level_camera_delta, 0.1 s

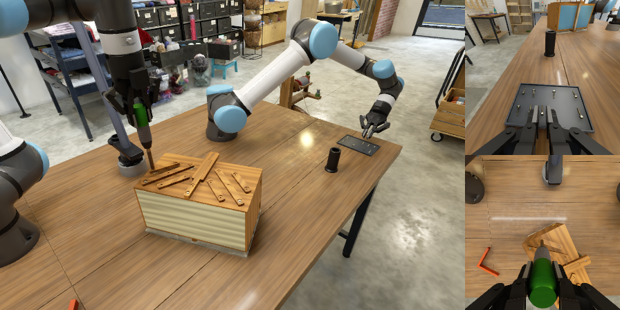R -230 273 575, -1 100 3, 69 -2 72, 31. L 565 577 981, -56 52 -64, -75 0 66, 10. Camera 619, -1 57 82, 100 3 0

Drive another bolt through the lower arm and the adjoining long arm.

R500501499498500499490
